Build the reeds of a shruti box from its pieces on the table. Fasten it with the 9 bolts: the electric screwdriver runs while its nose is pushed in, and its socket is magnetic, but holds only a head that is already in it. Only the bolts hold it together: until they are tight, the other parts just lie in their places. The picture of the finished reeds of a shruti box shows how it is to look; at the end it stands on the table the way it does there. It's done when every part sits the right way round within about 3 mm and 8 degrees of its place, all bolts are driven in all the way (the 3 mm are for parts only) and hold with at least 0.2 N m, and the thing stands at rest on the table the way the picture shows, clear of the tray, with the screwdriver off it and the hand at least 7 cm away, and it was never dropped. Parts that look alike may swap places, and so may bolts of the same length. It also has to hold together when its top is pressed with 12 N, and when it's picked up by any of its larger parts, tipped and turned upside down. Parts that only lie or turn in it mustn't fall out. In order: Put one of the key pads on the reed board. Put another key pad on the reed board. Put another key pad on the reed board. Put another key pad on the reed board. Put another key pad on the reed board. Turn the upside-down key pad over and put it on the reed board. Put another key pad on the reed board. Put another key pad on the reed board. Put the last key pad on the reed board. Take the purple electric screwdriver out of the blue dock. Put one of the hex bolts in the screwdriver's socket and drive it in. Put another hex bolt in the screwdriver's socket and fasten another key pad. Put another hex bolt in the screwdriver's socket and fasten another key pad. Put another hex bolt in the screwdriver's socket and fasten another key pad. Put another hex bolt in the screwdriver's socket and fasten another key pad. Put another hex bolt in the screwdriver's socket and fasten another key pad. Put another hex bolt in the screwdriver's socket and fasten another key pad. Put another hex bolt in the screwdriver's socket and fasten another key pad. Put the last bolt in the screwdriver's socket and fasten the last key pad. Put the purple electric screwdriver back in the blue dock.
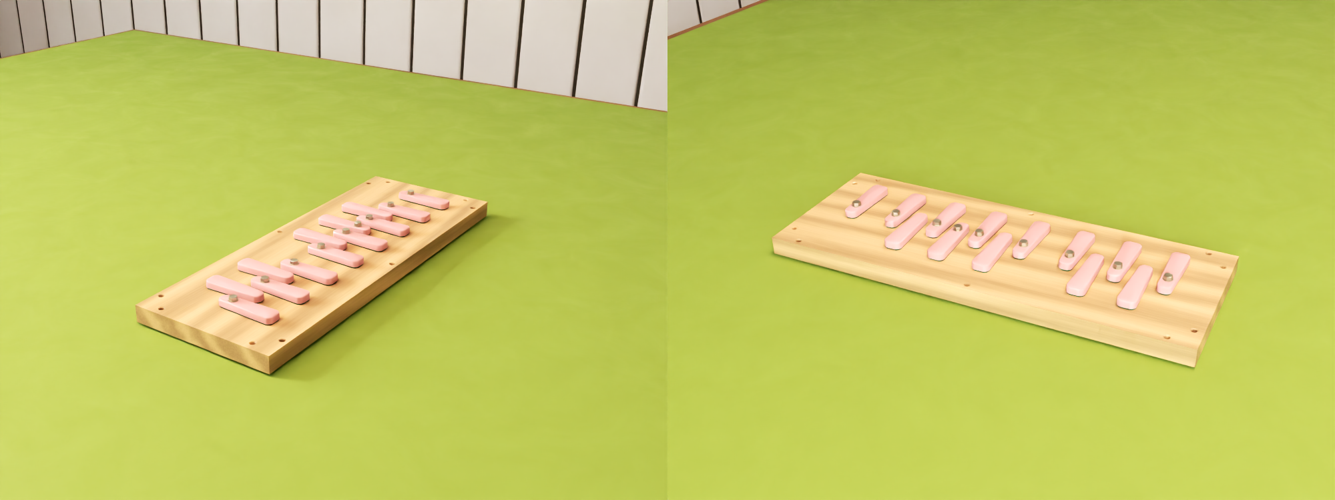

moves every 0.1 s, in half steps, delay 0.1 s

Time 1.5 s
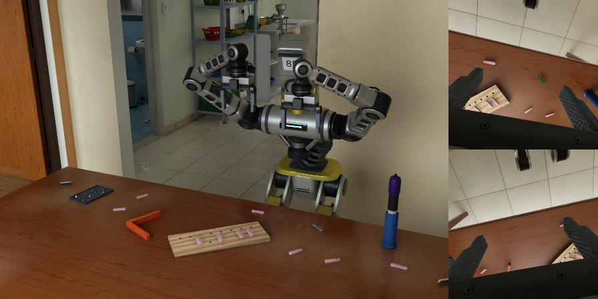C519 R509624728500600500590500455110e466603776 L562631680500600500590500456110e626609681

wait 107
R500496500 L500496500
R500488500e500488500 L500488500e500488500
R500474500e500472500 L500474500e500472500
R500462500e498458501 L500460500e502460499
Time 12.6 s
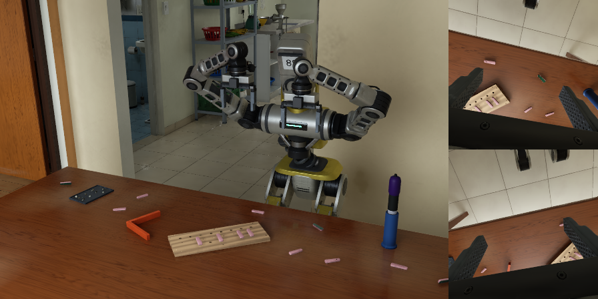C519 R509622728500600500590500455110e466602775 L562629680500600500590500455110e626608681

R500452500e498450501 L500450500e502450499
R500442500e498442501 L500442500e500442500
R500436500e498434499 L500436500e501434498
R500432500e496428499 L500434500e501430496
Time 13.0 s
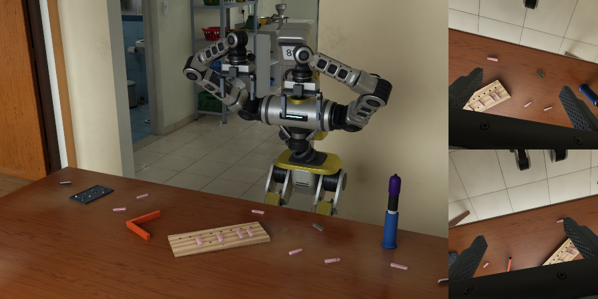C519 R509610728500600500590500456110e467592776 L562617680500600500590500456110e626598681

R500432500e491424498 L500432500e502426491
R500434500e486422495 L500434500e505426486
R500440500e481426491 L500440500e506428482
R500448500e476434488 L500448500e506436478
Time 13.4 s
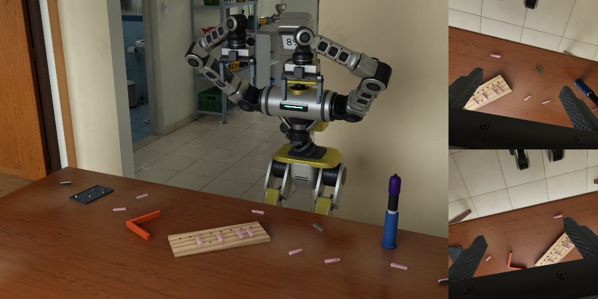C519 R509595728501600500590499455110e469575777 L562602680500600500590500456110e625582684

R500458500e473444484 L498460501e505446474
R500472500e473456484 L498474501e505458474
R500486500e474472486 L500488500e506474476
Re479484491 Le506486482
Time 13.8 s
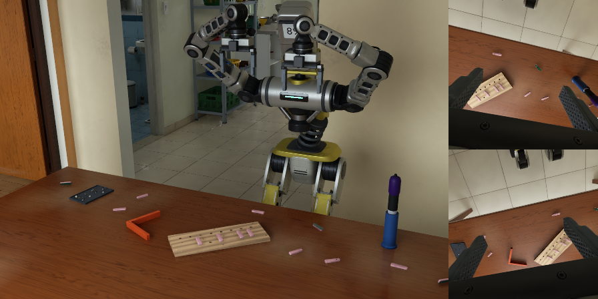C519 R509588728500600500590500456110e469569777 L562596680500600500590500455110e625575683

hold
L500500500
hold
hold
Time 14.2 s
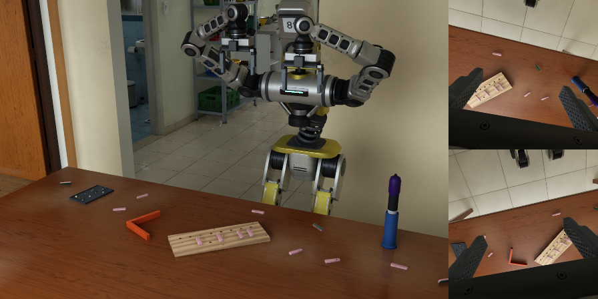C519 R509589728500600500590500455110e466567775 L562596680500600500590500456110e626574681

hold
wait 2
B501500502
R501500498500498500500 L504500499500498500500 B503500509
R508500490500496500500 L514500496500496500500 B507500520
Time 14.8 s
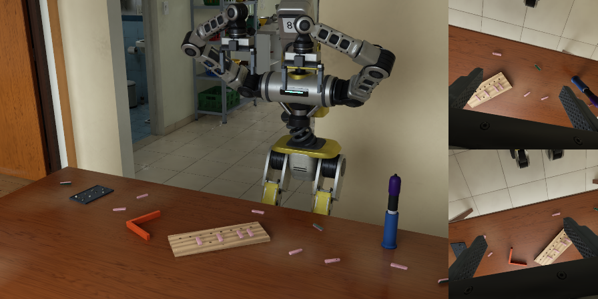C519 R509588728500600500590500456110e466567775 L562595680500600500590500456110e626574681

R514500482500494500500 L528500495500492500500 B511500533
R519500476500490500500 L536500495500490500500e535498505 B516501545
R520500476500490500500 L537500498500490500500 B519501555
R521500478500490500500 L533500499500490500500 B522501563
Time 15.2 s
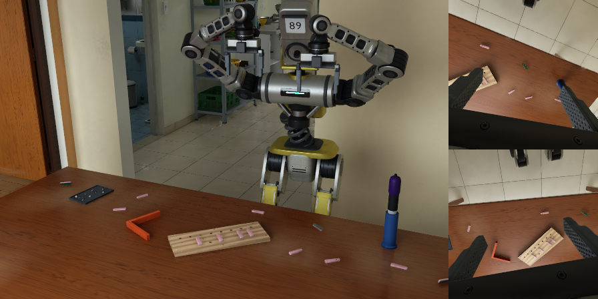C519 R516588713500600500596500471110e467566758 L577595674500600500596500472110e638574682

R520500482500492500500 L529500500502492499500e526500512 B524501569
R517500487500492500500 L524498504500494500500 B526502574
R514500492500494500500 L520498505500494500500 B527502578
R511498495500496500500 L516500504 B527502579
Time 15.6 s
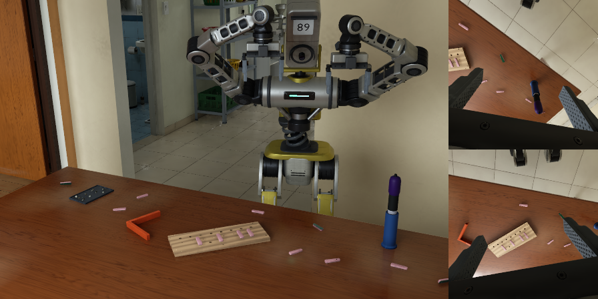C519 R532588689500600500600500498110e474566724 L601595668500600500600500498110e658574690

R507500496 L509500502500498500500 B527502577
R502500499 L501500502 B526502574
R497500503 L496500499500500500500 B524502569
R491500505500502500500 L491500496500502500500 B521501563
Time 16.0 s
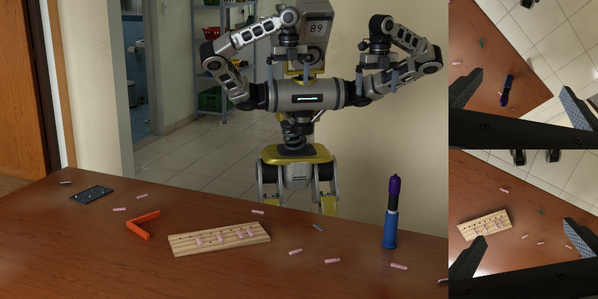C519 R552588670500600500598500522110e487566690 L623596666500600500598500522110e674574701

R485500504500506500500 L485498492500506500500 B518501554
R481500505500508500500 L480498487500508500500 B515501544
R476500504500508500500 L475500484500508500500 B511501532
R472498505500508500500e475500513 L473500483500508500500 B507500520
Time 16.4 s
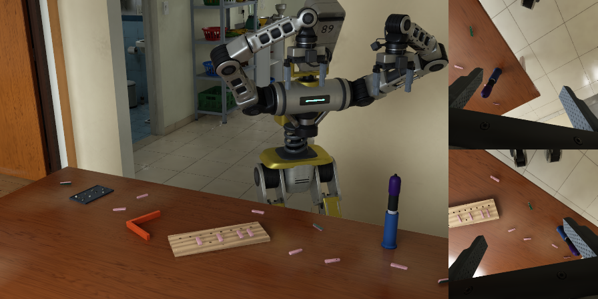C519 R562588661500600501595500532110e498566669 L634595665500600500595500533110e681574708

R467498507500510500500 L470500479500510500500
R465500507500512500500 L465500478500512500500 B503500495
R464500505500512500500 L465500478500512500500 B506500483
R468500504500512500500e469502515 L467500476500512500500 B510500471
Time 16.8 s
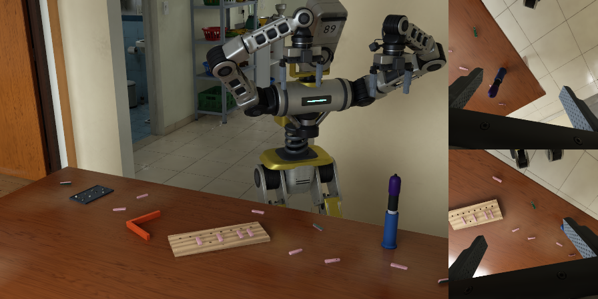C519 R557588661500600500597500526110e495567667 L628595660500600500596500526110e677573704

R469500506500512500500 L467500478500512500500e472500472 B514499459
R467500509500510500500e471500522 L464500483500512500500 B518499448
R470500510500510500500 L467502484500510500500 B521499440
R477500508500510500500e479498522 L472500487500508500500 B524499433
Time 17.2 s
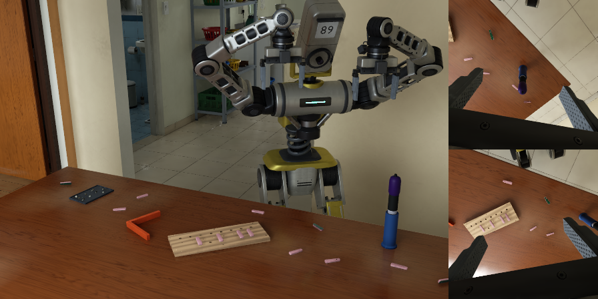C519 R541588660500600500600500505110e482567676 L610595643500600501600500505110e667573682

R482500509500508500500 L477500492498508501500 B526498427
R484500510500506500500 L478500494498506501500 B527498423
R486500510500504500500e492500515 L481500497500504500500 B527498421
R493500506500502500500 L490500501 B527498422
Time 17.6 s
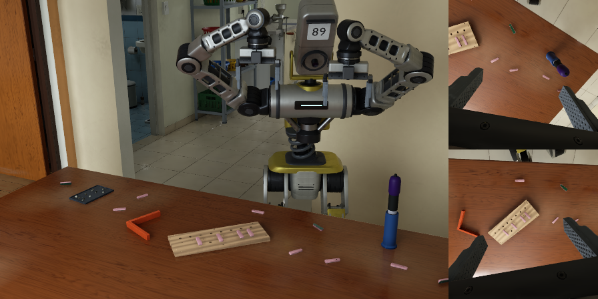C519 R521588661500600500597500478110e468568690 L584595626500600500598500478110e648572652

L498500501500502500500 B526498425
R501500498 L504500499500500500500 B524498429
R505500495500498500500 L508500500500498500500 B522499435
R508500492500496500500 L515500500500496500500 B519499444
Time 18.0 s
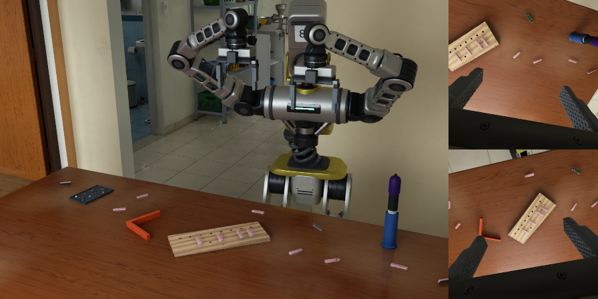C519 R506588664500600500590500456110e460568706 L559596616500600501590500457110e626572627

R512498484500494500500 L522500498498494501500 B516499454
R514498482500492500500e507500471 L528500497498492501500 B513499464
R515500479500490500500 L532498496500490500500 B509500475
R517502477500490500500 L535500493502490499500 B504500488
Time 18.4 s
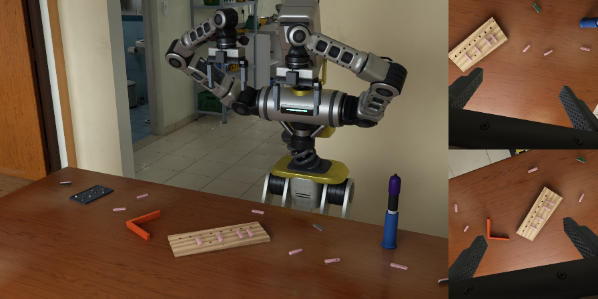C519 R499588663501600500586500449110e458567712 L548595612500600500586500449110e614573613

R520500474501490502500 L537500492500490500500
R519498478501490502500e508498469 L534498495500490500500
R512500484500492500500 L524498496
L510500497500496500500
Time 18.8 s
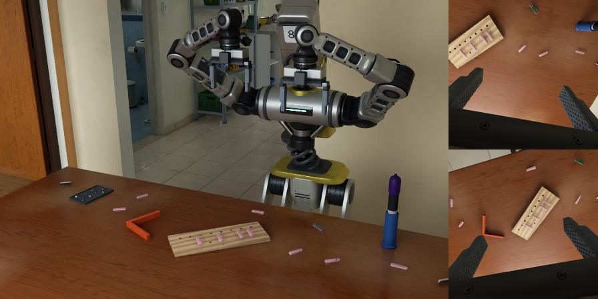C519 R502588659500600501589501455110e459566707 L554595610500600500589500455110e618574611

R499500498
L501500502
hold
hold
hold
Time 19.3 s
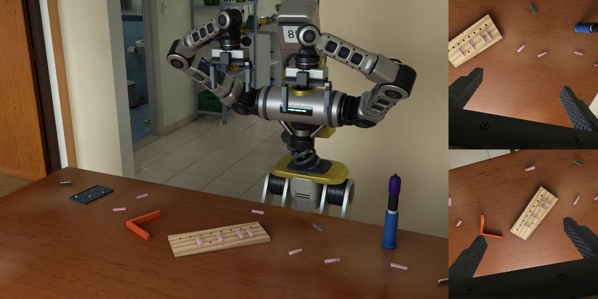C519 R502588658500600500590500456110e459567706 L555595610500600500590500456110e619574610

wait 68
R502504499500502500500 L502504499500498500500
R504516501500506500500e501494512 L507514494500494500500e516496504
R509534502500514500500e501494518 L515530486500488500500e531494508
R518558504500524500500 L526548474500478500500e549494512
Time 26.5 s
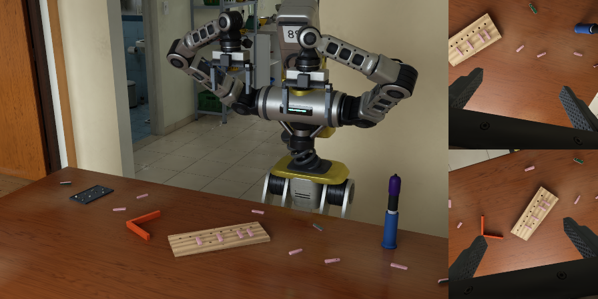C519 R503591658500600500588500453110e459566707 L556598609500600500591500459110e620574611

R526578505500532500460 L537566467500470500460e557500512
R528588505500536500460 L542574462500466500460
R526592505500538500460e492508500 L542578462500464500460
R526594505499540498462 L544580461500464500466
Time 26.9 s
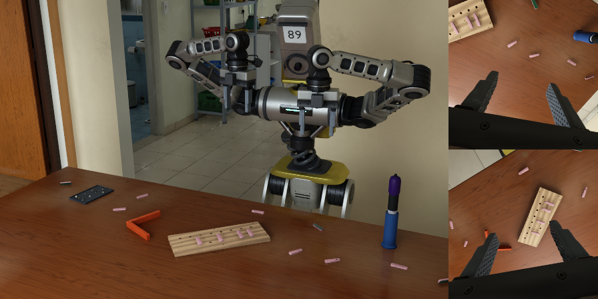C519 R508607659500600501574501433064e458568708 L563612602500600500598500480070e631575612

R527594507499540498500 L546578465500466500500
R525592510500538500500e501504487 L549578466500466500500e550536501
R525592510500538500500 L549578468500464500500
R526592512500540500500 L550578470500464500500
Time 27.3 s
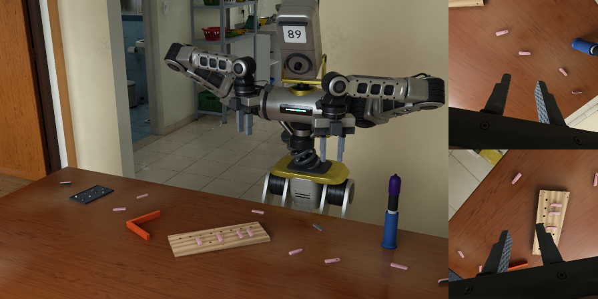C519 R513628661500600501552501415036e457569706 L573629594500600500600500506036e642583611

R524594512500540500500e510502468 L550580472500466500500
R522594513499540498500 L553580473498466501500
R520592513498538499500 L554580477498464501500
R518592514500538500500e521504449 L554578479500464500500e540534516
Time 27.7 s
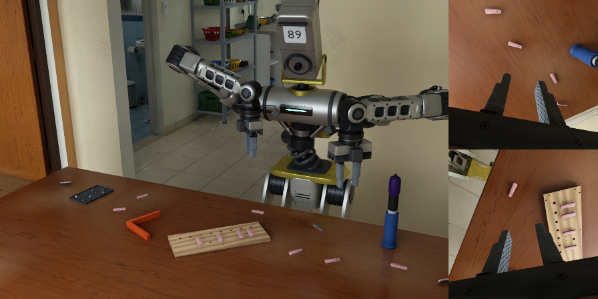C519 R518648664500600501525501403036e459570699 L584646589500600500595500532036e651592612

R518592514500540500500 L554578479500466500500
R519592516500540500500 L557580481500466500500
R519592518500540500500 L558580484500464500500
R519592518500540500500 L558578486500464500500
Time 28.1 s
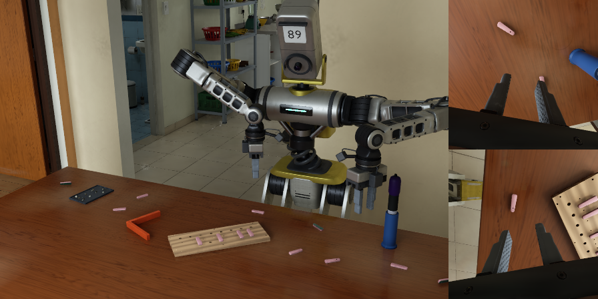C519 R522668667500600501496501400036e465572687 L596663584500600500583500555036e660600616

R519590518498538501500 L559580488500466500500
R517588516498538499500 L561580488499466498500
R514580513498534499500e522566442 L560578490499466498500
R509558510500526500500 L556576493500466500500
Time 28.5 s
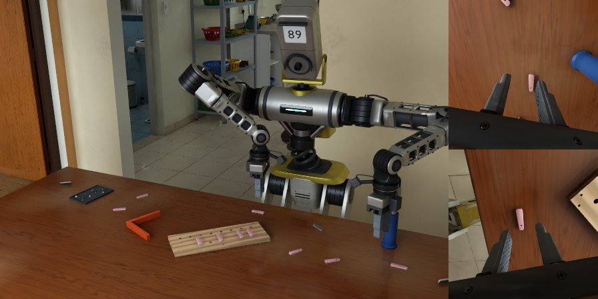C519 R526688671500600501469501405036e472582670 L609680582500600500566500575036e666607620

R506536507500516500500 L550570495500470500500
R503516503 L539552498498478501500
L524530498498486501500
L510512499
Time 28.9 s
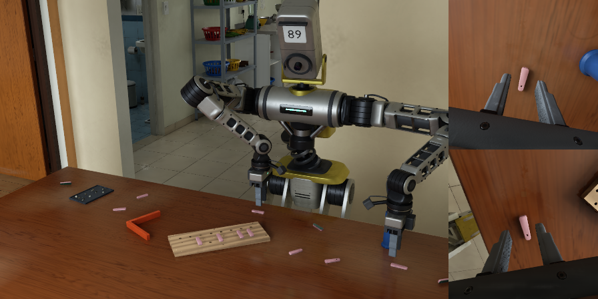C519 R527694672500600500460501409036e474591665 L619693581500600500550500586036e670611624

L502502499500498500500
hold
hold
hold
L500500500
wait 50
R500502500500500500497 L500502500500500500497
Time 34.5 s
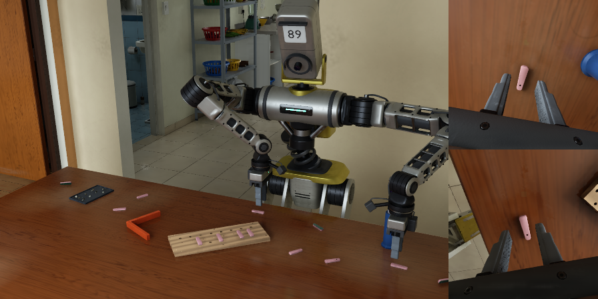C519 R527694672500600500460500408036e474591665 L619694581500600500549500587036e670612624

R499514498 L500514500
R498528499e492536494 L500526500500502500497
R498538499500498500500e482558496 L500538500500504500500
R500540500e479566499 L500540500
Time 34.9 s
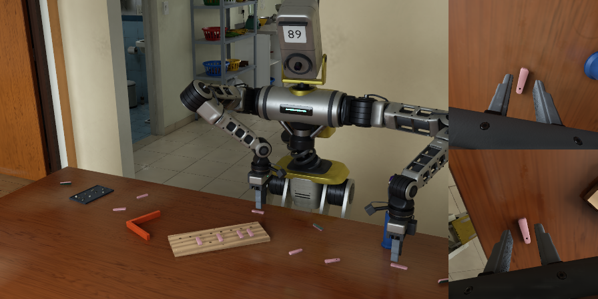C519 R527698672500600501460501408033e474594664 L619698581500600500549500587030e670612623

R499530498e482554503 L501532502e494514493
R500520500498500501503 L500520500
R500510500 L500510500
R500504500500500500497e497508503
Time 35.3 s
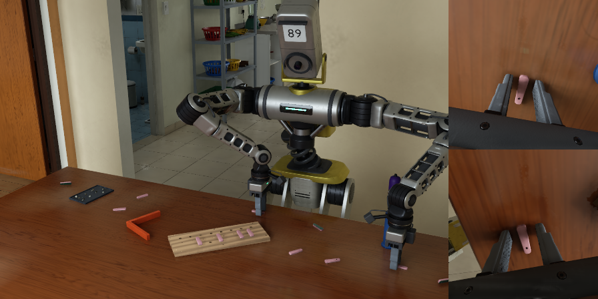C519 R527704672500600500461500408036e470606664 L619704581500600500550500587030e668614622

L500500500
R500498500500500500497
hold
R500500500500500500497 L500500500500500500497
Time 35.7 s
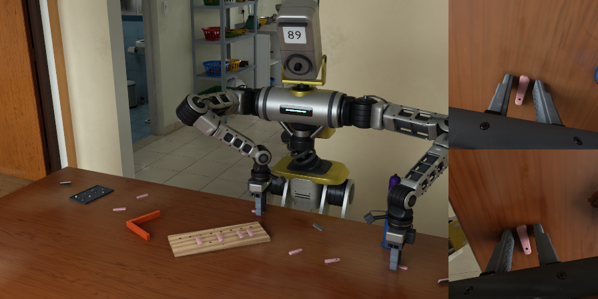C519 R527704672500600500461500408030e470606664 L619704581500600500550500587030e668615622

hold
R500502500500500500497
L500500500500500500497
R500500500500500500497
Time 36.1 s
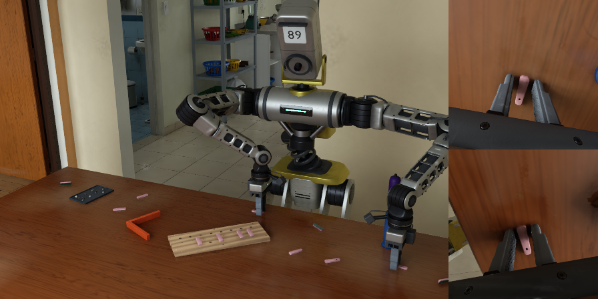C519 R527704672500600500461500408024e470606664 L619704581500600500550500587024e668615622

L500500500500500500497
R500500500500500500497
L500500500500500500497
R500500500500500500497
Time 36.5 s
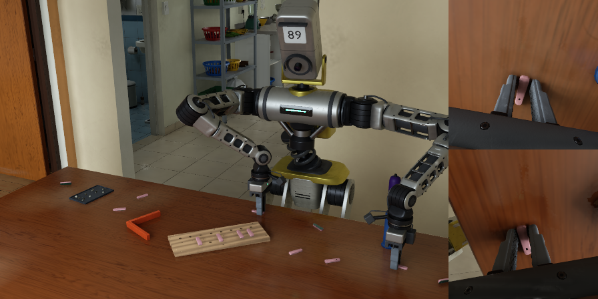C519 R527704672500600500461500408018e470606664 L619704581500600500550500587018e668615622

L500500500500500500497
R500500500500500500497
L500500500500500500497
R500500500500500500497
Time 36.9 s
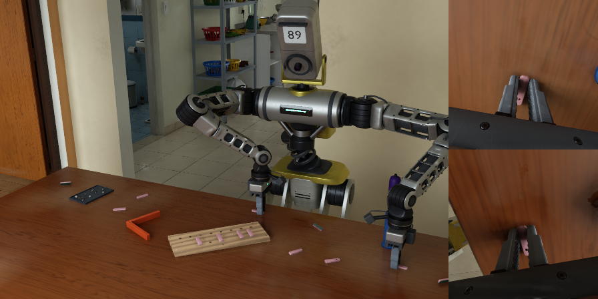C519 R527704672500600500461500408013e470606664 L619704581500600500550500587013e668615622

L500500500500500500497
hold
hold
L500500500500500500497
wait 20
R500496500
R500490500e491500506
R499478498e481500513
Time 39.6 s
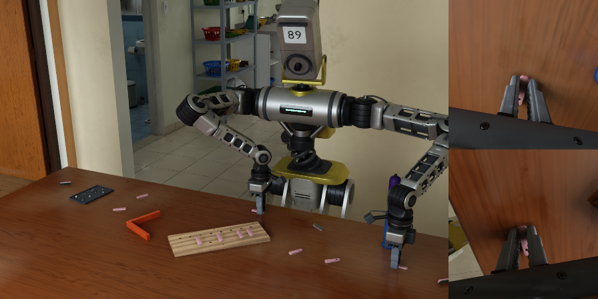C519 R527704672500600500461500408012e470606664 L619704581500600500550500587012e668615622

R497466495500502500500
R489462480500508500500
R481464460500516500500
R470470442500524500500
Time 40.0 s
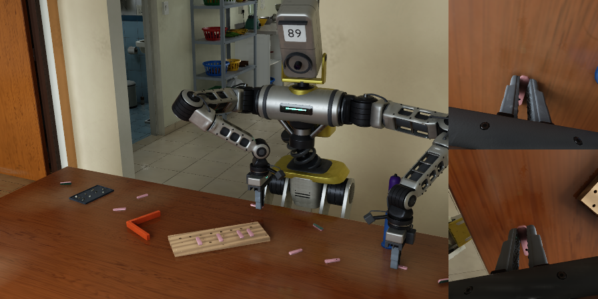C519 R525697669500600500457500410012e466603668 L619704581500600500550500587012e668614622

R461476430500530500500 L500500500
R455482423500534500500
R452486422500534500500
R448490423500532500500
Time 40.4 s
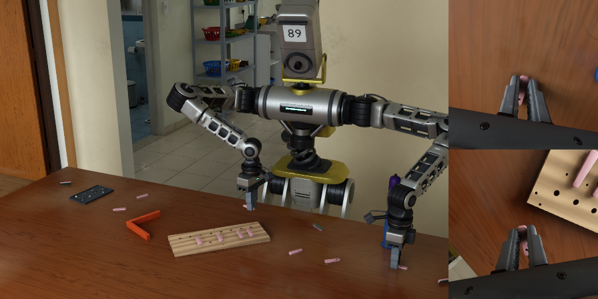C519 R517692654500600500438500422012e461597674 L619704581500600500550500587012e668614622

R444492422500532500500
R441496425500534500500
R441500427500534500500
R437504428500532500500
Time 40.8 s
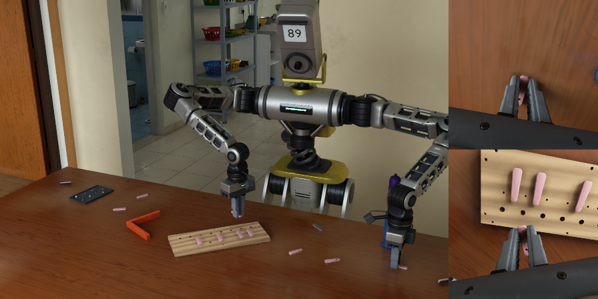C519 R505691637501600500420501439012e458598677 L619704581500600500550500587012e668614622

R433508429499532502500
R432512431499532502500e506514490
R435512435498532501500
R444512447500526500500
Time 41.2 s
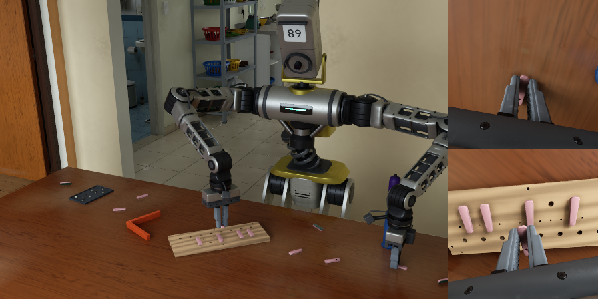C519 R491692622500600500408500460012e458602676 L619704581500600500550500587012e668614622

R459512463500518500500
R478508479498510501500
R491502490
hold
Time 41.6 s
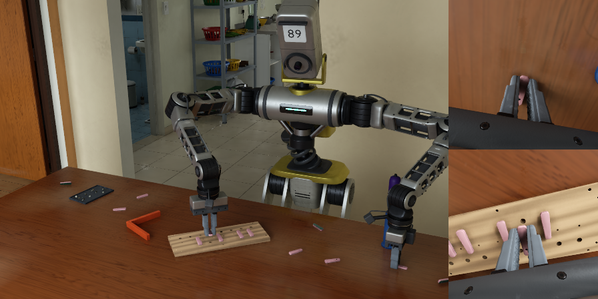C519 R483694615501600500404501471012e459606674 L619704581500600500550500587012e668615622

R500500500
hold
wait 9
R500502500
R499508498500498500500
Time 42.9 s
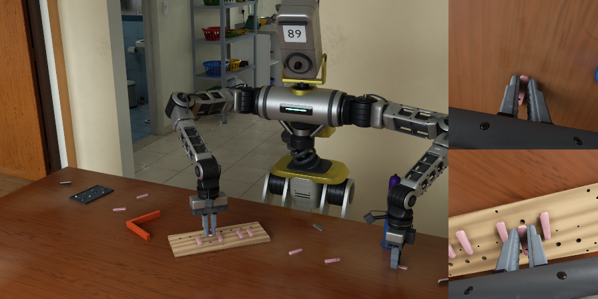C519 R483694615500600500404500471012e459606674 L619704581500600500550500587012e668615622

R501516498500496500500
R501520498500496500500
R501520498500496500500
R501518498
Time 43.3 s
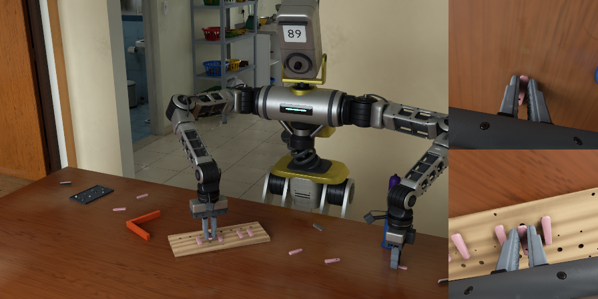C519 R483698615500600500405500469012e459607674 L619704581500600500550500587012e668615622

R500516500
R500512500
R500506500
hold
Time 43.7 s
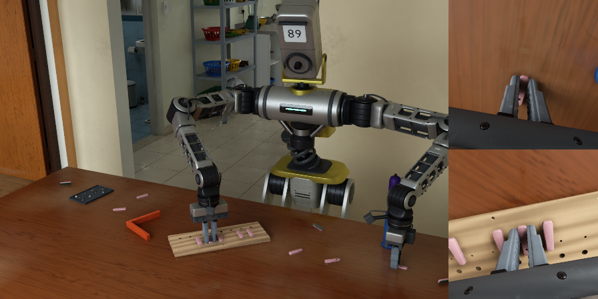C519 R483700615500600500405500468012e460610673 L619704581500600500550500587012e668615622

R500502500500500500507
hold
hold
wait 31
R500498500 L500496500
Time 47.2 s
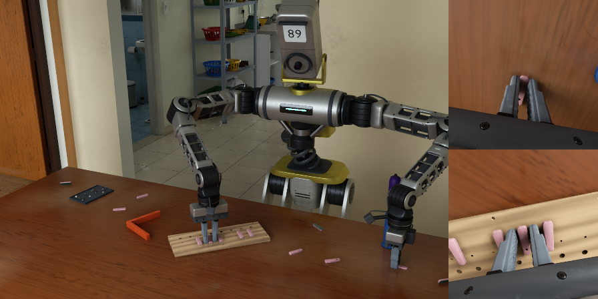C519 R483700615500600500405500468019e460610673 L619704581500600500550500587012e668615622

R500492500 L500488500
R496478501500502500500 L496476499500502500500
R491466505500504500500 L488464501
R475464513500514500500 L470462504500506500500
